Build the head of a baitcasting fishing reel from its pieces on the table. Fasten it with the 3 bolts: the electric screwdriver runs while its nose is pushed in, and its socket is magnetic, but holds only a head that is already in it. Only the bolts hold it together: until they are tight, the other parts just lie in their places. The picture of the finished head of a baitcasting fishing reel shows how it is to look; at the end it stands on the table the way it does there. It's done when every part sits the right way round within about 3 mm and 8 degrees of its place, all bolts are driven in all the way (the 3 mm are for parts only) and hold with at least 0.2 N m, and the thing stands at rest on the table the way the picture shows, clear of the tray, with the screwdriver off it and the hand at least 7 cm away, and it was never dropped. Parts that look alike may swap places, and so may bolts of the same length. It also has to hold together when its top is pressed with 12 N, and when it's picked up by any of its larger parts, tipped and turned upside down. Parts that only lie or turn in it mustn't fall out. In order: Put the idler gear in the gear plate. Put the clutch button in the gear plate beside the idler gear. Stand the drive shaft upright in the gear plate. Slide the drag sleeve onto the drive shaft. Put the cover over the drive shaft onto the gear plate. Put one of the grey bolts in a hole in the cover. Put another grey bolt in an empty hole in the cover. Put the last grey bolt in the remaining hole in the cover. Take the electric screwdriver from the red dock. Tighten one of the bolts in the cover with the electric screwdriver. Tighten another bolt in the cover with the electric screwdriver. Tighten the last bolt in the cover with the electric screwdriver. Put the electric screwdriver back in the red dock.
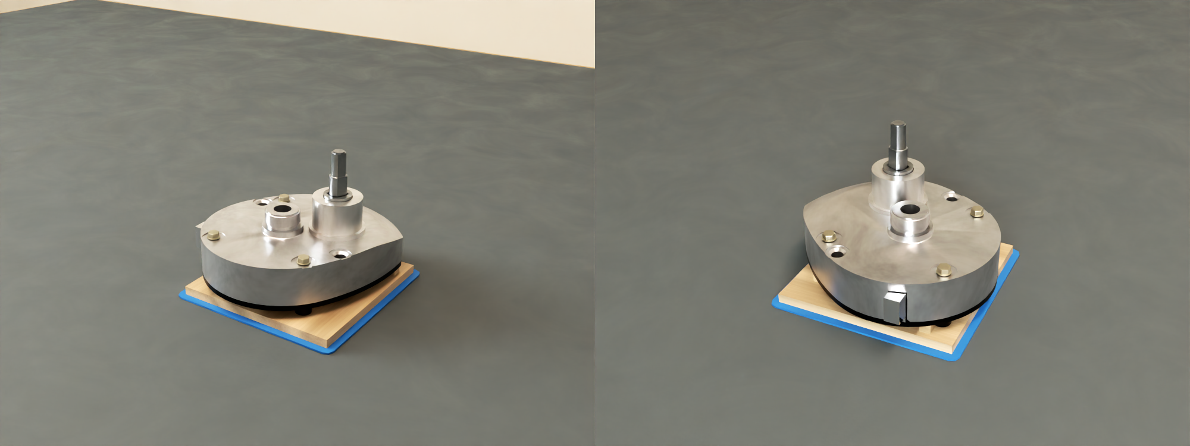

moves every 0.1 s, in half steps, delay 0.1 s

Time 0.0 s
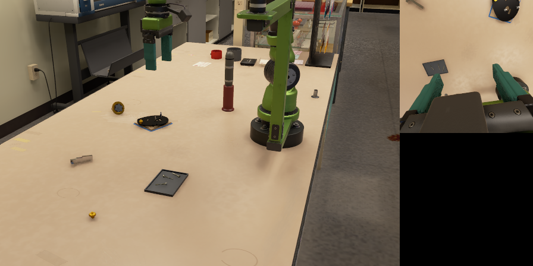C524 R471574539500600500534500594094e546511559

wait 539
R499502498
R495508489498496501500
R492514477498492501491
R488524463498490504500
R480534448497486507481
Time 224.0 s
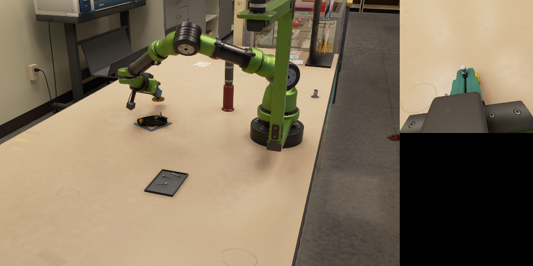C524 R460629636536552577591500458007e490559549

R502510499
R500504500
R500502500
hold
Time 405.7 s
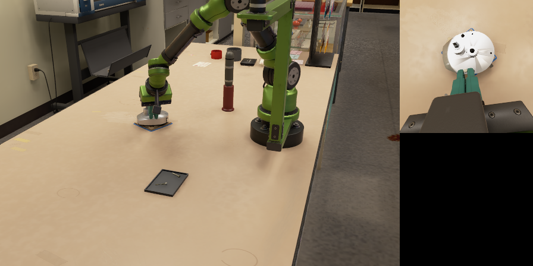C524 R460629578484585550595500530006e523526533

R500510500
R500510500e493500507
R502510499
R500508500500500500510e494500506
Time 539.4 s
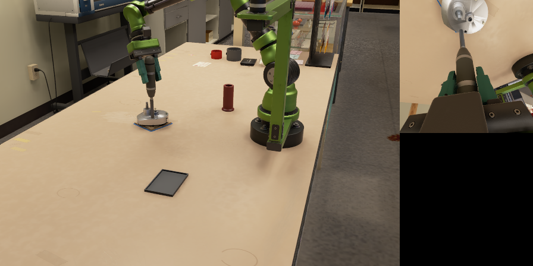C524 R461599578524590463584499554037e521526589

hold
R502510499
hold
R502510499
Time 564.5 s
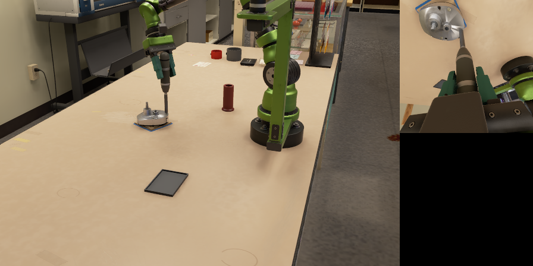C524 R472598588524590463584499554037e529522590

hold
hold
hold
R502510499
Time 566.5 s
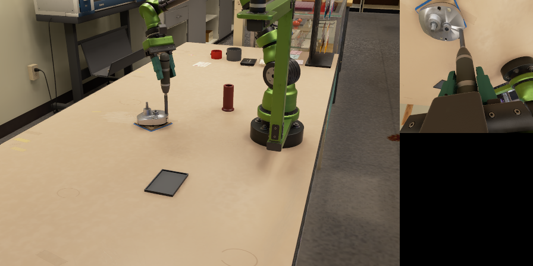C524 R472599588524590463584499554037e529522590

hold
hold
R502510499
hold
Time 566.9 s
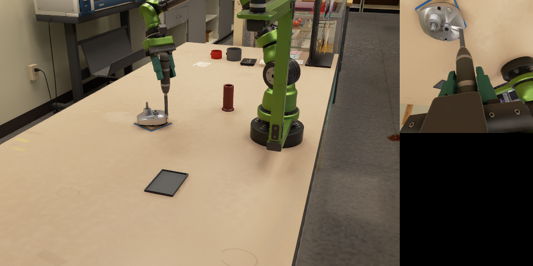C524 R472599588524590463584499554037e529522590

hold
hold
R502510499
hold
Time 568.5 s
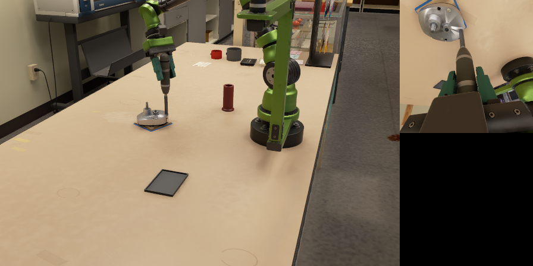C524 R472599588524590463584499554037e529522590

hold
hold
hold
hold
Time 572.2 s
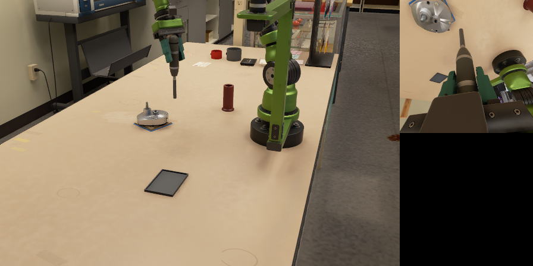C524 R482584594524590463584500554037e537517587

R587478556
R589480559
R590482561
R590482558
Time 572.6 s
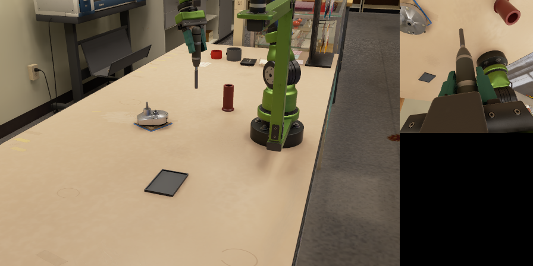C524 R501580606524590463584500554037e547513582

R589480556
R586484554
R574492547
R560502537500500500500
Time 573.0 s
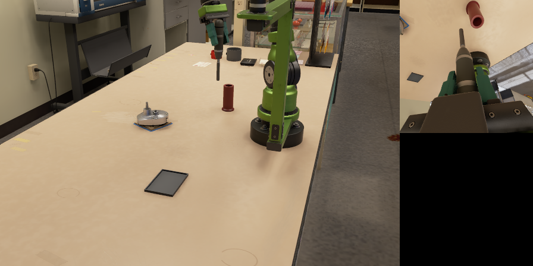C524 R520576618524590463584500554037e553511580

R542508528
R526512519
R513512508
R504510502
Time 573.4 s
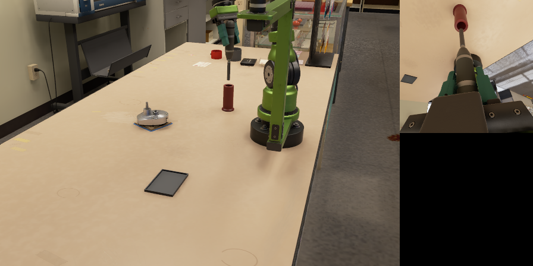C524 R528579623524590463584500554037e555511580

hold
hold
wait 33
R500500500
R500504500
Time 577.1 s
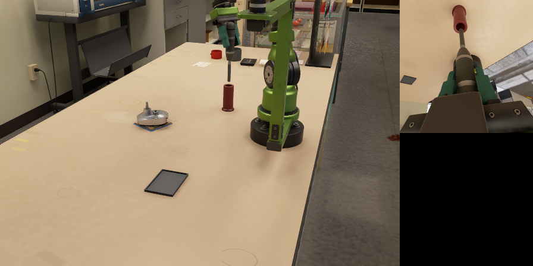C524 R528580623524590463584500554037e555511580

R500514500
R500528500
R500540500
R499552498
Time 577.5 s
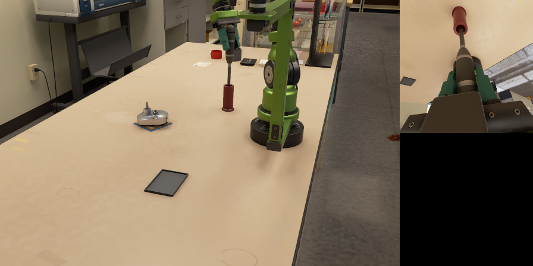C524 R528583623524590463584500554037e554512581

R499558498
R500560500
R500556500
R500546500
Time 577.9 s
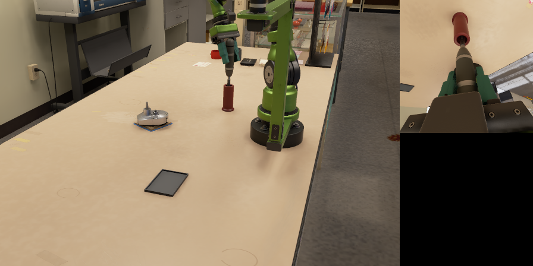C524 R528594623524590463584500554037e553513585

R498534501
R500524500
R500516500
R501508502
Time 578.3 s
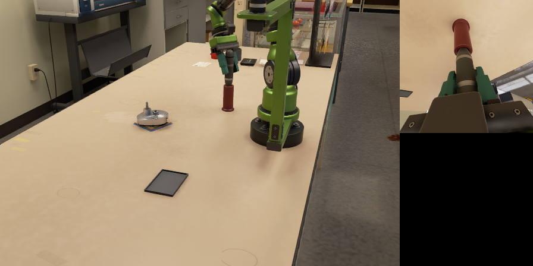C524 R528605623524590463584500554037e551514589

R500502500
hold
hold
R501502502
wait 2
R500504500502500499514
hold
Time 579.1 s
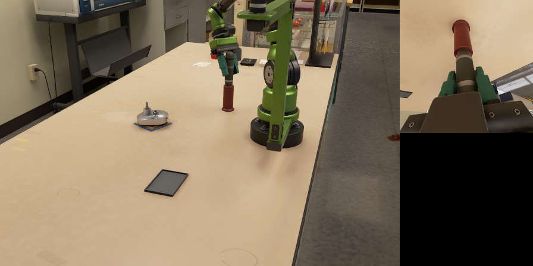C524 R528606623524590462584500554037e551514589

hold
hold
hold
R500500500
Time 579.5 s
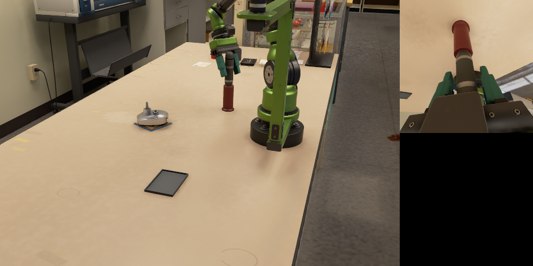C524 R528606623524590463584500554051e551514589

R500498500
R500494500
R500484500
R500468500
R500454500
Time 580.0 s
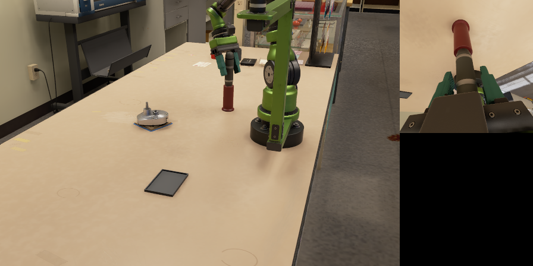C524 R528605623524590463584499554051e551514588

R500440500
R500430500
R500430500
R500440500
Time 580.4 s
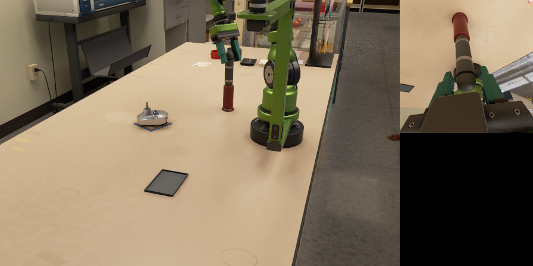C524 R528592623524590463584499554051e553512583

R500456500
R500474500
R500488500500500500500
hold
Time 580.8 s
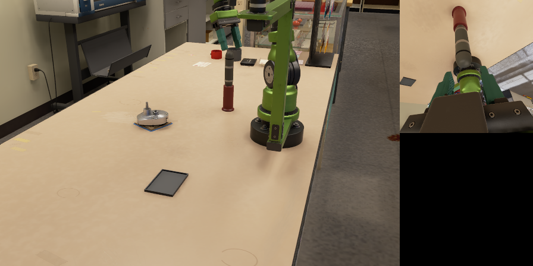C524 R528582623524590463584499554051e554511580

hold
hold
hold
hold
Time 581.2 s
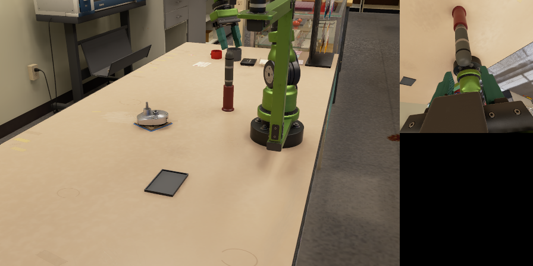C524 R528581623524590463584499554051e554511580

hold
hold
hold
hold
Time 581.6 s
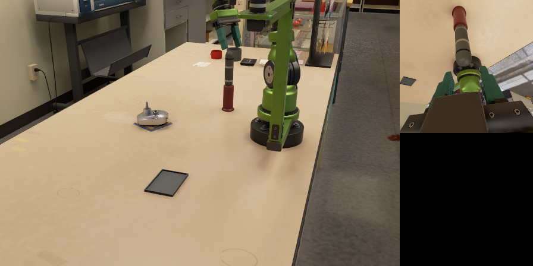C524 R528581623524590463584499554051e554511580

done
